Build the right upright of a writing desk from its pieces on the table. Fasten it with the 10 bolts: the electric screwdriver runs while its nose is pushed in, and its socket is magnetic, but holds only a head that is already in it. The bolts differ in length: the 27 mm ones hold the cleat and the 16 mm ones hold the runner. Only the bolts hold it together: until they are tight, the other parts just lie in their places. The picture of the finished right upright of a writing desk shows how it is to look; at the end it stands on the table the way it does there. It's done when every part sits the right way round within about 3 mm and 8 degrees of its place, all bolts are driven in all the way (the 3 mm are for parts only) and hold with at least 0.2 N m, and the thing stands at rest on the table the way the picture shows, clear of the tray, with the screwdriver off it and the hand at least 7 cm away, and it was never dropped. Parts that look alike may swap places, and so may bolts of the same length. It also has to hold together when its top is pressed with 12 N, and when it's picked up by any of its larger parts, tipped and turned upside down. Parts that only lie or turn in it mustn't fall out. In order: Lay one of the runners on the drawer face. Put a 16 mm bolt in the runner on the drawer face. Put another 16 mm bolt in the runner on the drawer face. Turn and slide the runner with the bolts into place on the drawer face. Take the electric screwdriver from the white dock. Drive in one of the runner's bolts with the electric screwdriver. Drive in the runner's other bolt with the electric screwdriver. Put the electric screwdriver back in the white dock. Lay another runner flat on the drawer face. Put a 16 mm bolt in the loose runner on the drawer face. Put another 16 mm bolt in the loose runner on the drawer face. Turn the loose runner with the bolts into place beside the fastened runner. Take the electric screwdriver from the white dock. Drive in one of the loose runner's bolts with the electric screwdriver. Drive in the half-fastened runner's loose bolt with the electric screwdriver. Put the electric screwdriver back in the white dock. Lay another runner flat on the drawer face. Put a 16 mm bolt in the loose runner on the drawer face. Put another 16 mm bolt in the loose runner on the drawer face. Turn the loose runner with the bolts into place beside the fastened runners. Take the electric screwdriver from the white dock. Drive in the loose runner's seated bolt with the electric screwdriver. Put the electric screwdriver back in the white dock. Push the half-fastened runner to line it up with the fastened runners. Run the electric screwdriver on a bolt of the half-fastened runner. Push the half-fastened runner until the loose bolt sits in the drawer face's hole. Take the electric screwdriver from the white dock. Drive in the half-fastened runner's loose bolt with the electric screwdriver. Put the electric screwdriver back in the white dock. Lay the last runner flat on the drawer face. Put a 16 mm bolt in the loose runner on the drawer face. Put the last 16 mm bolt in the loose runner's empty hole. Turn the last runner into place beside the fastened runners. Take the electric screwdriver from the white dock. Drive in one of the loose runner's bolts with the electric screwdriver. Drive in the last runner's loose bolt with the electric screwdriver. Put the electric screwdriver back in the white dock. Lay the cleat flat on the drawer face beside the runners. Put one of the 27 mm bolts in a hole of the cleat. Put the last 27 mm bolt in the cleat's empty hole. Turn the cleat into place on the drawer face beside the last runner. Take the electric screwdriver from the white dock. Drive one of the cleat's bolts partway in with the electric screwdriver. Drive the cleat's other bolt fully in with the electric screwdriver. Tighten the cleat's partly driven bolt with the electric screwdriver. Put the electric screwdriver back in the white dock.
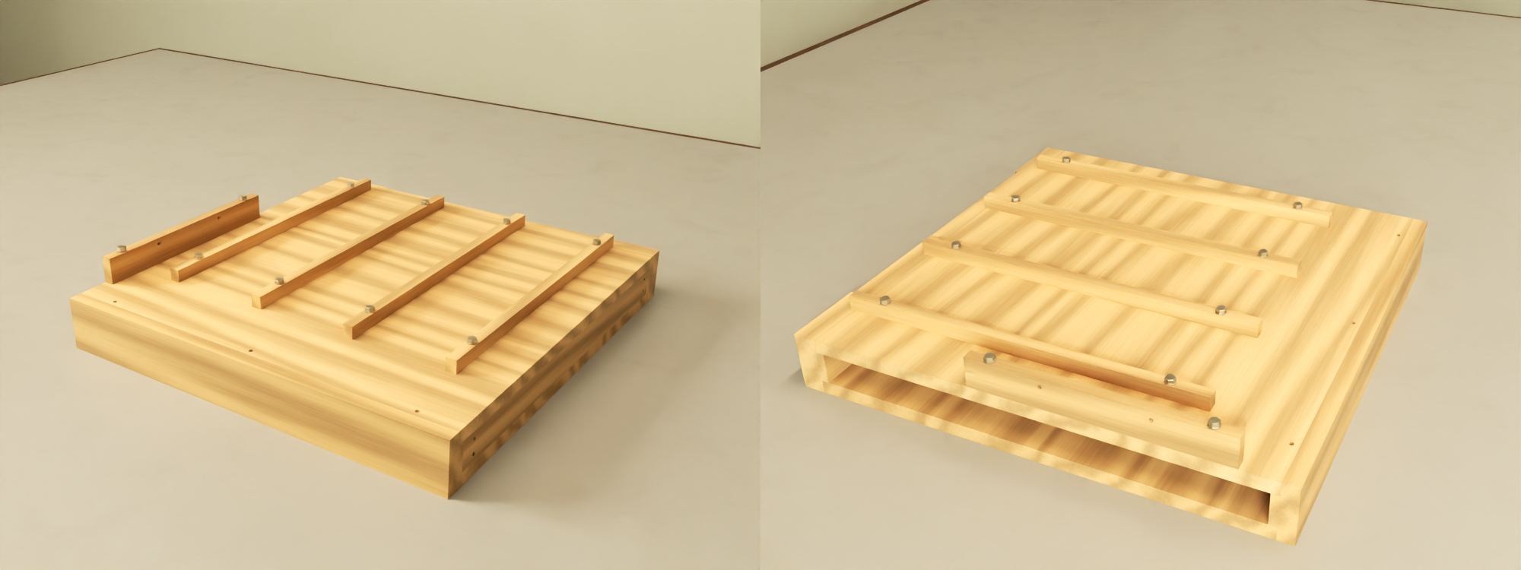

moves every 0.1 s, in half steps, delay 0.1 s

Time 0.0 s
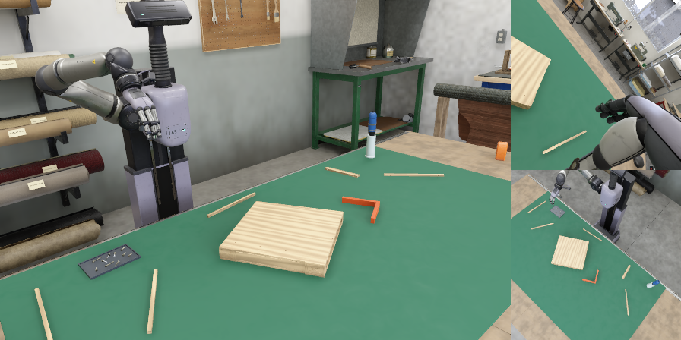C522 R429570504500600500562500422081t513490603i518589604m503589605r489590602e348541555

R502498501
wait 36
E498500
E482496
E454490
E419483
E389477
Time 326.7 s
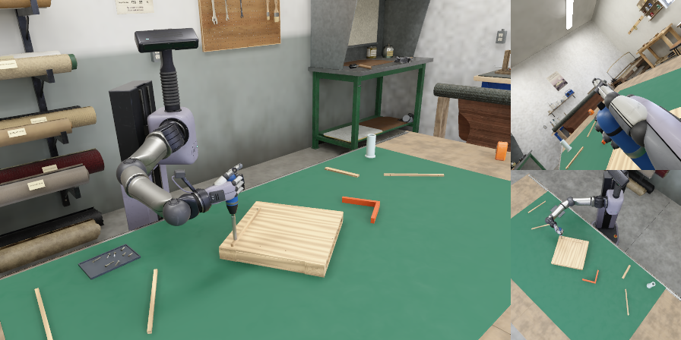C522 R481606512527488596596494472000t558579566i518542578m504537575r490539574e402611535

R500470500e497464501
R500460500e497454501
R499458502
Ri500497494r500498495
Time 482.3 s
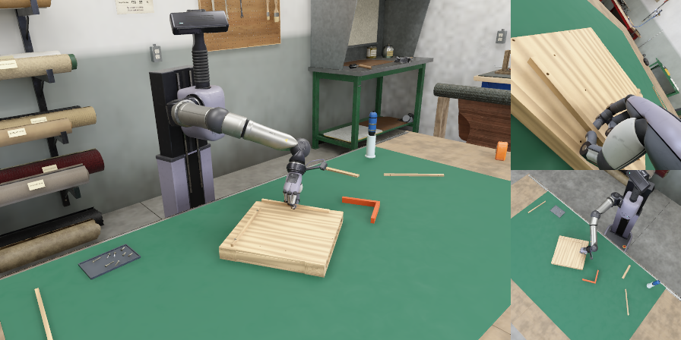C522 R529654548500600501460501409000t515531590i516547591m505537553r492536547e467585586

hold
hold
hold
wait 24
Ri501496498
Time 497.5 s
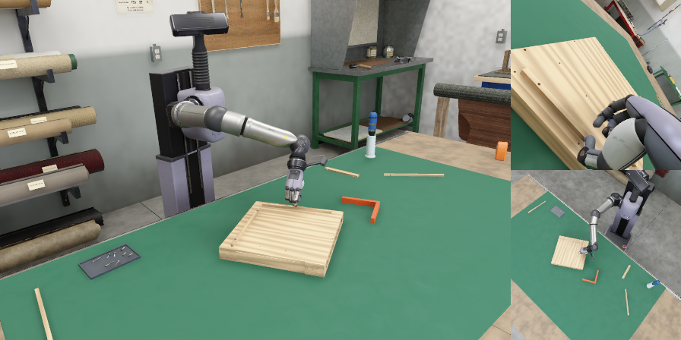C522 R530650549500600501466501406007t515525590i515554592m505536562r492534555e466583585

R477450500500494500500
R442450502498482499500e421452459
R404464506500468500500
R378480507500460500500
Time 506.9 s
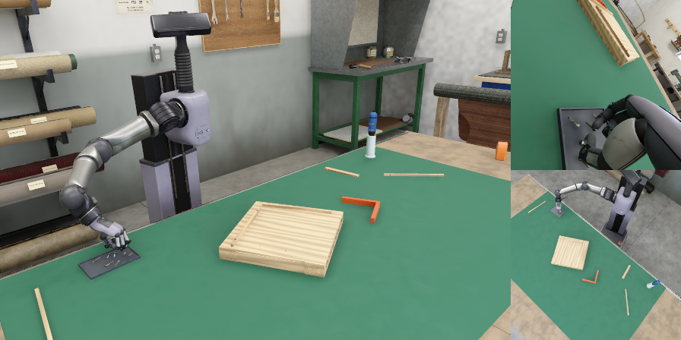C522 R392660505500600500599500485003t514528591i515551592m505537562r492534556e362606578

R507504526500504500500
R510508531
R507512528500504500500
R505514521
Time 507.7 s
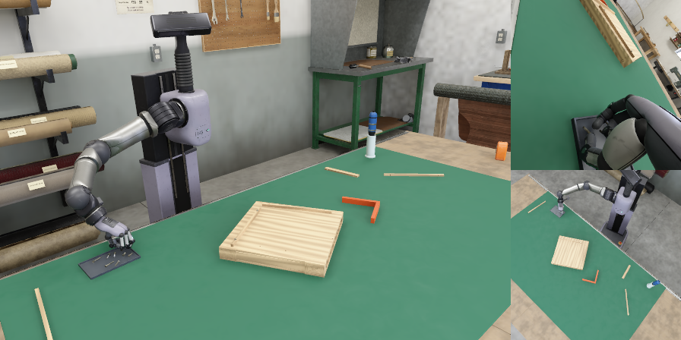C522 R394663510500600500598500482003t514528591i515551592m505537562r492534556e358609583

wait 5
R501500503
hold
R501502503
hold
Rt500502500i500498500
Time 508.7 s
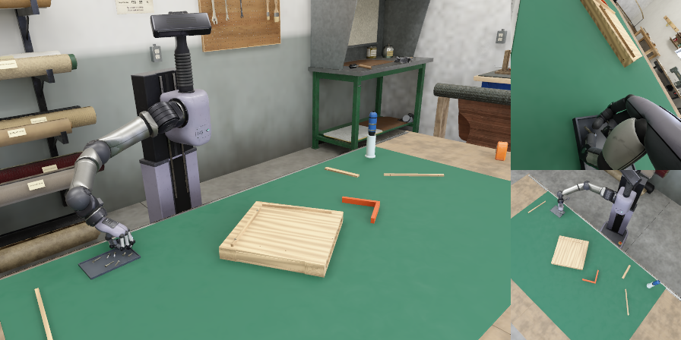C522 R394664510500600500598500482003t514528591i515551592m505537562r492534556e358609583

R502500501t500503499i500498499r500500499
Rt501506498i501496498m500500498r500500498
R502502501t501506497i501495497m500500497r500500497
Rt501505498
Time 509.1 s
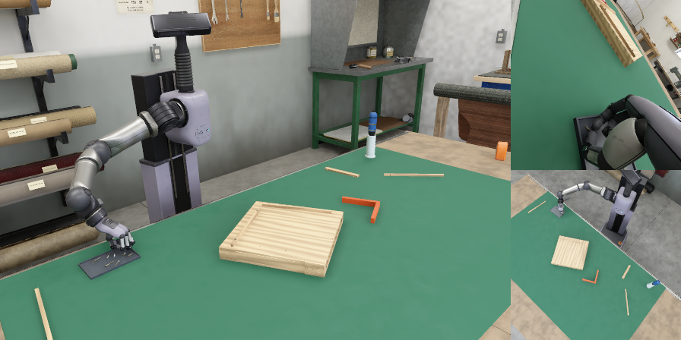C522 R394664510500600500598500482000t515532589i516548590m505537561r492534554e358609583

Rt500504499i500497499m500500497r500500498
R499502502t500503499r500500498
Rt500503499i500498500m500500497r500500498
Ri500497500r500500498
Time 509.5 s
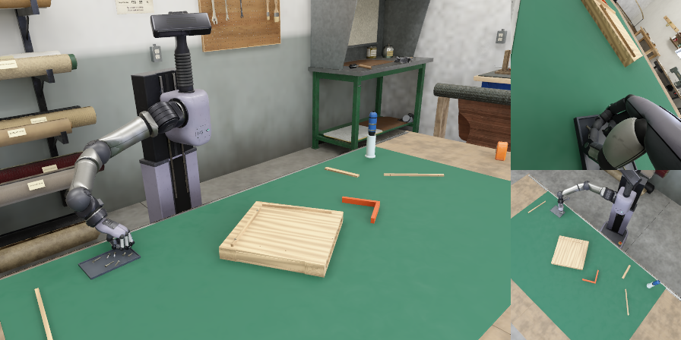C522 R394664510500600500598500482000t515535589i516545589m506537558r492534552e358609583

Rt500503499m500500497r500500498
R502500501r500500498
Rt500504499m500500498r500501498
Rm500501498r500501498
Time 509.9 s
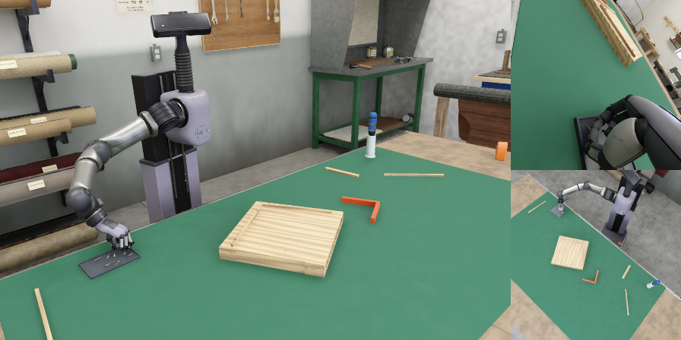C522 R394664510500600500598500482000t515535589i516544589m506537554r492534549e358609583

Ri501497499
Rt501504498r500501499
hold
Rr500501499
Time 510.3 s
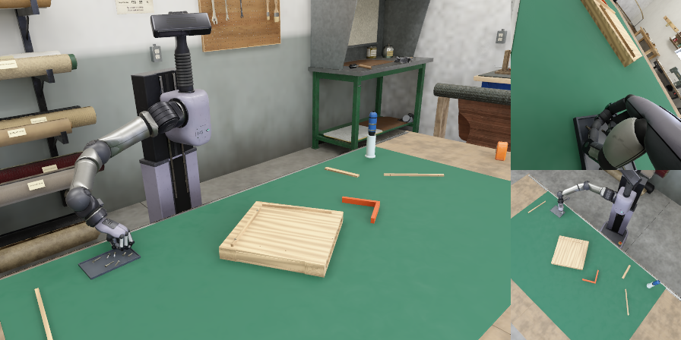C522 R394664510500600500598500482000t515535589i517544590m506538553r492535547e358609583

hold
hold
hold
hold
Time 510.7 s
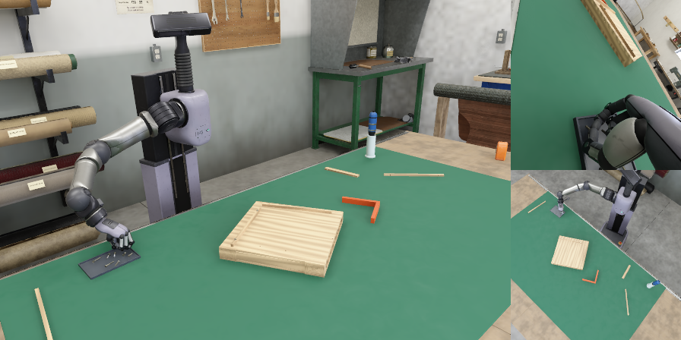C522 R394664510500600500598500482000t515535589i517544589m506538553r492536547e358609583

Re495438485
hold
hold
R506502502t500504498
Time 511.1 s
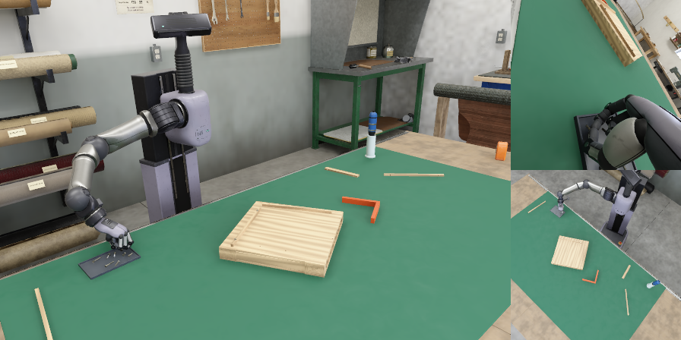C522 R393664510500600500598500482000t515536589i517544590m506538553r492536547e357605582

hold
hold
hold
hold
hold
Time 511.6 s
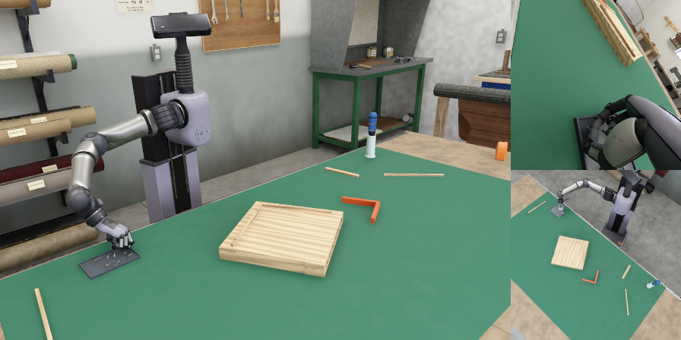C522 R394664510500600500598500482000t515536589i517544590m506538553r492536547e357601581

hold
Rt500503499i499498500
Rt500502499
R502500501t500501500i499499501m500500501r500500501
R502496501
R502490501i500500501m500499502r500499502
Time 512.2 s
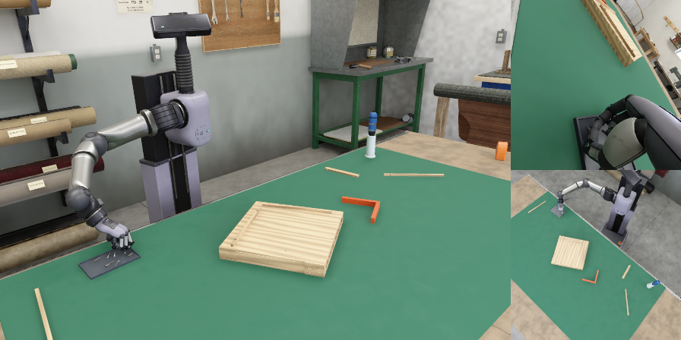C522 R394664510500600500598500482000t515535589i516544590m506538553r492536547e357601581

R501482503m500499502r500499502
R502498501i500499500m500499502r500499502
Rm500500502r500500502
hold
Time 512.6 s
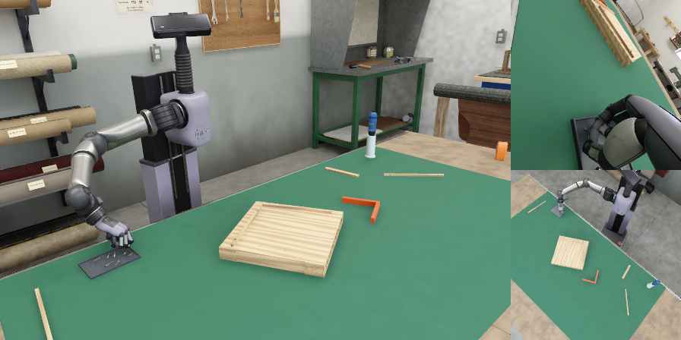C522 R394663510500600500598500482000t515535590i516545591m506537555r492535549e357601582

R502502501
Rm500500501
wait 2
Rt500499500i500501500m500500502r500499502
Rt500495500i499504500r500499504
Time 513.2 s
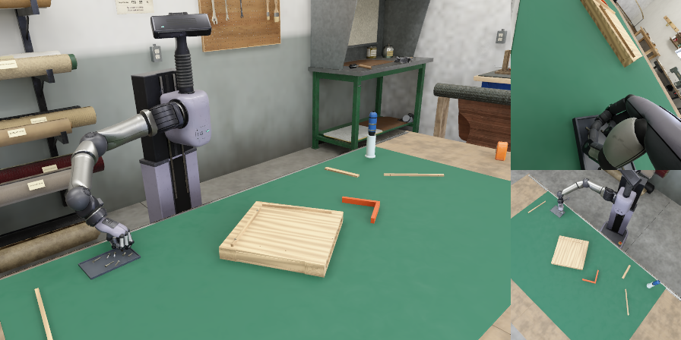C522 R394664510500600500598500482000t515535590i516545591m506537557r492535550e357601581

Rt500493501i499506501r500499504
Rm500500502r500500503
Ri499504501r500500502
Ri500501500m500500502
